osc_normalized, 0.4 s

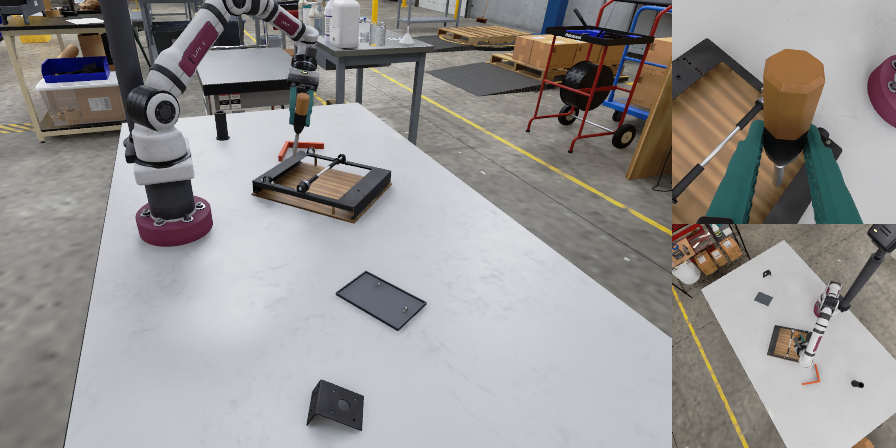R 344 114 196, -27 -63 -73, -96 22 17, 30. Camera 53 -998 575, 29 81 -52, 94 -33 1

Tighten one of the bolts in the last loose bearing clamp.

[-0.313, -0.211, -0.013, -0.195, 0.015, -0.376, 0.96]
